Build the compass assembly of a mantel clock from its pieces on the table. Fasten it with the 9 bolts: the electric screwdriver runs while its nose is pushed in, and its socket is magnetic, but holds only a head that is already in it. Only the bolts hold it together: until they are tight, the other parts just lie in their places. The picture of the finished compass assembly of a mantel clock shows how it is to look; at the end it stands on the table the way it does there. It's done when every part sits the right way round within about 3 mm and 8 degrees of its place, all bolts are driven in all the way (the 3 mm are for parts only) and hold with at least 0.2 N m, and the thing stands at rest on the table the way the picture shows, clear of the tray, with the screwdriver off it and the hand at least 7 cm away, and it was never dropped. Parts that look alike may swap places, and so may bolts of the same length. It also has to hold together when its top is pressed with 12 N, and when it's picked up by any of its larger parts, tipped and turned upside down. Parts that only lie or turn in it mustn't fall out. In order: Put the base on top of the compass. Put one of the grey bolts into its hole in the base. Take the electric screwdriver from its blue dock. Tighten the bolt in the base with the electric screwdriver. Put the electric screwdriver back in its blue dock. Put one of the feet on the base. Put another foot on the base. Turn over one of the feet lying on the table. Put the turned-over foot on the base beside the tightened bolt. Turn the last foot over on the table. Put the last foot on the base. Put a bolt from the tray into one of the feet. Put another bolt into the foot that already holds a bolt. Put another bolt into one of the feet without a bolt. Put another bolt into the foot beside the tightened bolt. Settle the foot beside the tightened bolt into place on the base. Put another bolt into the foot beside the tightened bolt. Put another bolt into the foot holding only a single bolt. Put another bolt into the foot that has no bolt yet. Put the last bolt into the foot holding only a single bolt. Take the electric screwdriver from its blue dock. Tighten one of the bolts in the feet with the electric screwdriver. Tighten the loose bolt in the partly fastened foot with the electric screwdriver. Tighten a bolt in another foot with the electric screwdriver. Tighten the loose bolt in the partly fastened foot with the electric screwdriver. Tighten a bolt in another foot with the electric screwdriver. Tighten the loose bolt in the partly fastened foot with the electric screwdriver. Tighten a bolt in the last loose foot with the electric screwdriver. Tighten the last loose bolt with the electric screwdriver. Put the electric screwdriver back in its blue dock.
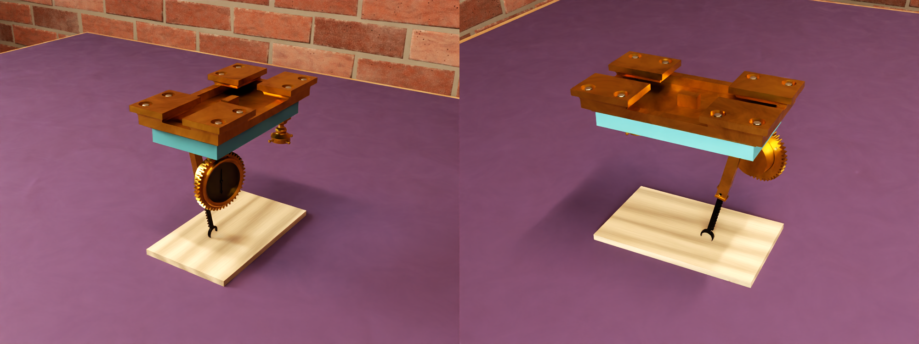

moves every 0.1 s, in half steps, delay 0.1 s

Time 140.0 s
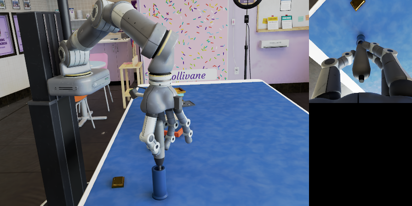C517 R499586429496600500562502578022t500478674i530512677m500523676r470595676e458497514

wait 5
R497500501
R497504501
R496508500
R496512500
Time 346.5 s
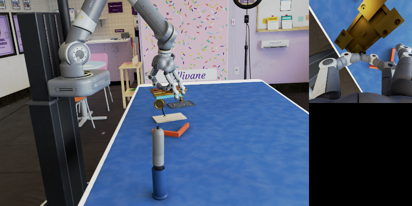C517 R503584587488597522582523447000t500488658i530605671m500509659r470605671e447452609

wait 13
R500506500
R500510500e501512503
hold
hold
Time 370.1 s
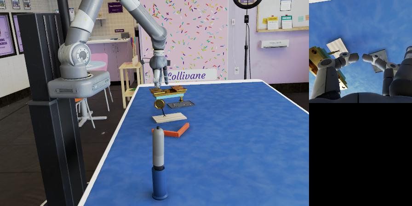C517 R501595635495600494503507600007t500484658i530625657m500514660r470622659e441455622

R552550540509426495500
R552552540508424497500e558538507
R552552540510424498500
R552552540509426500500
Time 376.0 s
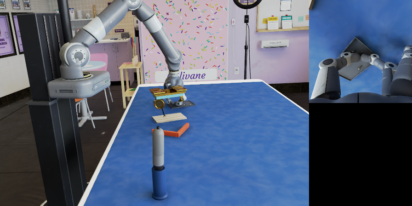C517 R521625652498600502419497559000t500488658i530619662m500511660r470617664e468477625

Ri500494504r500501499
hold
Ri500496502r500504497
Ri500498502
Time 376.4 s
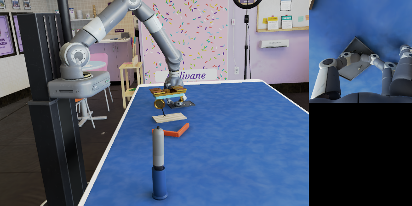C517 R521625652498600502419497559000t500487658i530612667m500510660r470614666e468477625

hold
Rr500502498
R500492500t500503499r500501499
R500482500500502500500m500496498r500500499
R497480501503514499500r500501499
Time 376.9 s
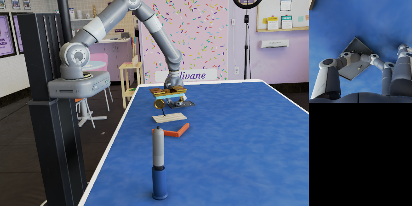C517 R521623652498600502420497560000t500488658i530611668m500510660r470612667e468476625

R495482502506534496500
R493488501509554495500
R488494503510566493500
R488498503511572492500
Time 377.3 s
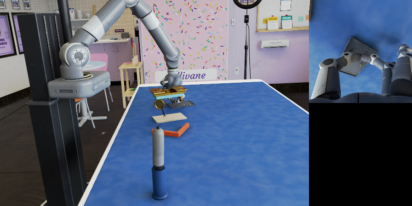C517 R520620652504600508447495585000t500488658i530611668m500510660r470610669e463472625

R485498504510574489500e465482523
R486498502509574486500
R487498505506572487500
R487498505503568488500
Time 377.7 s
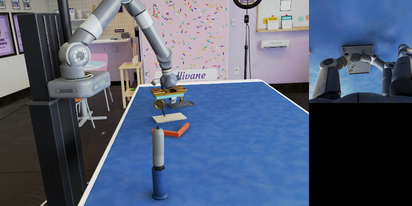C517 R517620653516598509494492600000t500488658i530611668m500510660r470610669e455469631

R489498506501564487500
R489500506500562487500
R489500504497558488500
R490500507494558489500e423536583
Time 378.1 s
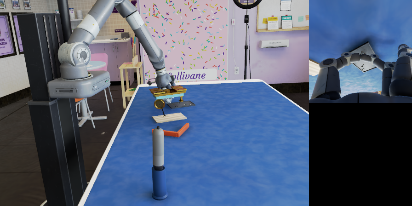C517 R515620653527596499542489590000t500488658i530611668m500510660r470610669e440472647

R490500507494558489500r500504497
R491500505493560488500
R490500507492562489500
R490500511490566489500
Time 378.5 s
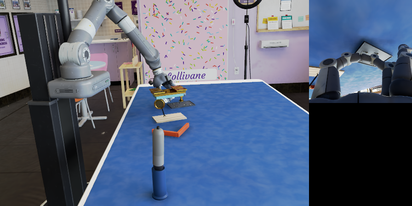C517 R512619654530593480581486557000t500488658i530611668m500510660r470610669e423485665

R491500509487570490500
R490500511486570493500
R493502510485572495500
R496502505484572497500
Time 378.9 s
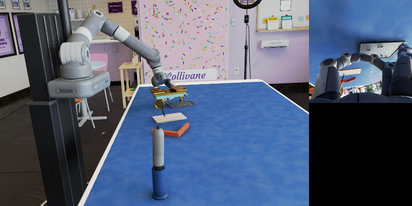C517 R510619656521589460597484515000t500488658i530611668m500510660r470610669e413507678

R494500504485572499500
R495500502486572502500
R496502500485572504500
R497502501486572507500
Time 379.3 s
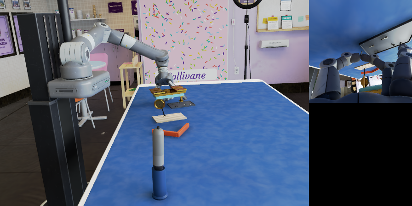C517 R508619658491583445588481457000t500488658i530611668m500510660r470610669e425521679

R497502501487572509500e600544476
R496502498489572510500
R495504497492570512500
R495506496494564513500
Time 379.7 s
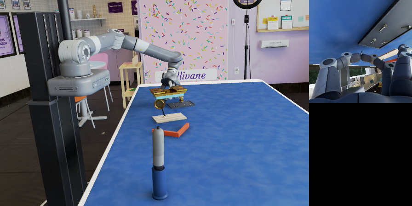C517 R507619659462577449560479423000t500488658i530611668m500510660r470610669e446529673

R497508496495552511500
R500516496499528506500
R500518496503510504500e515520492
R499512497
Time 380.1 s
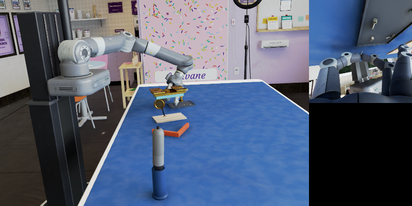C517 R506621659444573462535479409000t500488658i530611668m500510660r470610669e455533668

hold
hold
hold
hold
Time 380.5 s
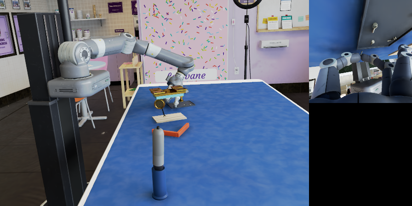C517 R506622658443573462535480408000t500488658i530611668m500510660r470610669e455533668

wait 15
R502500501
R506504501
R508504502
R508502502
R510498502
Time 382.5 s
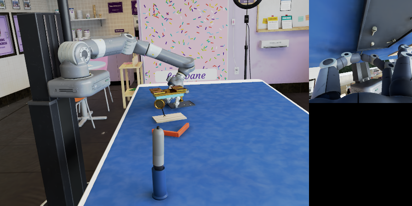C517 R507623659443573462535480408000t500488658i530611668m500510660r470610669e457534666

R510496502
R509494504
R508492506
R509494504
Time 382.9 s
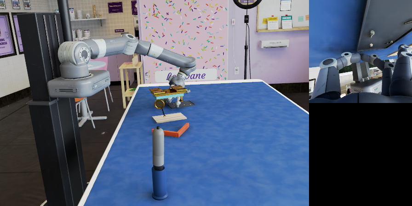C517 R509622660443573462535480408000t500488658i530611668m500510660r470610669e459534665

R510496502
R506498501
hold
R496496498
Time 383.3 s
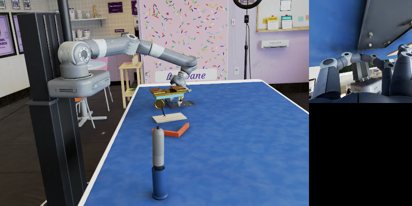C517 R511621660443573462535480408000t500488658i530611668m500509659r470610669e460535664

R493488497
R489478495502500496500
R484472492503502493500
R484470488508504482500
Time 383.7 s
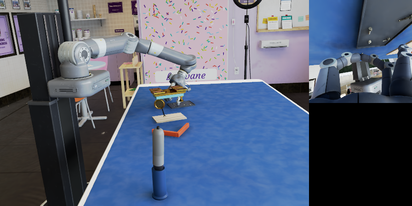C517 R508617659445575464534481408000t500488658i530611668m500509659r470610669e455529667

R488472483515506472500
R488472483520508463500
R487472481521508459500
R487470481525506456500e393464531
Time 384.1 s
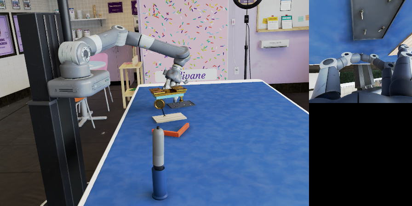C517 R506613656462589477525486404000t500488658i530611668m500509659r470610669e436518675

R487472481525504456500
R487476481523504460500
R489480486520502467500
R493486490513502477500
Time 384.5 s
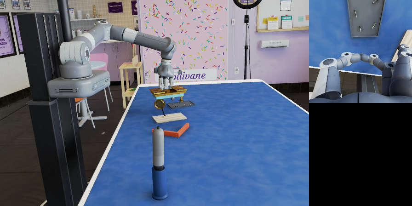C517 R504607653491599496519498402000t500488658i530611668m500509659r470610669e416512679

R496492494506502487500
hold
hold
hold
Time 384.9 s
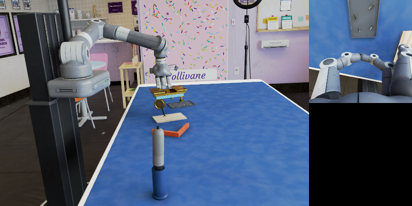C517 R504606652499600501518501402000t500488658i530611668m500509659r470610669e413512679

hold
hold
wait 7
Re505468489
Re513436477
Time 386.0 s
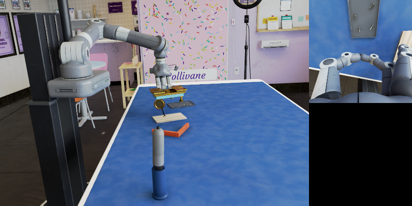C517 R504606652499600500518500402000t500488658i530611668m500509659r470610669e413509678

Re516426470
Re518428466
Re521432465
Re521436464
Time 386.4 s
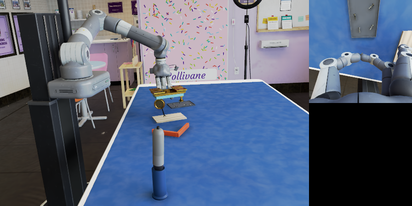C517 R504606652499600501518501402000t500488658i530611668m500509659r470610669e418493671

Re523440460
Re524444458
Re526448459
Re527452457
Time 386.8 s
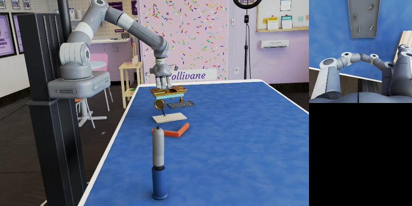C517 R504606652499600501518501402000t500488658i530611668m500509659r470610669e424481662

Re527456457
Re527460457
Re527464457
Re527468457
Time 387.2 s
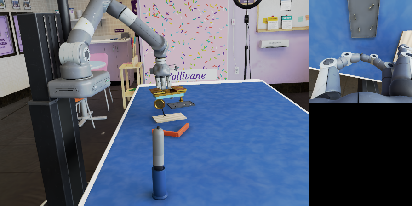C517 R504606652499600500518501402000t500488658i530611668m500509659r470610669e430472652

Re527470457
Re526474459
Re526476459
Re525480461
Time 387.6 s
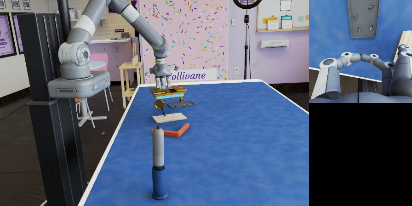C517 R504606652499600500518501402000t500488658i530611668m500509659r470610669e436466643

Re524482463
Re524484463
Re524486463
Re521488464
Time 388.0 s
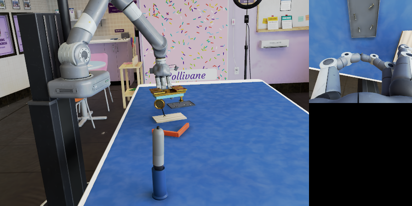C517 R504606652499600500518500402000t500488658i530611668m500509659r470610669e441462635

Re521490464
Re520492467
hold
hold
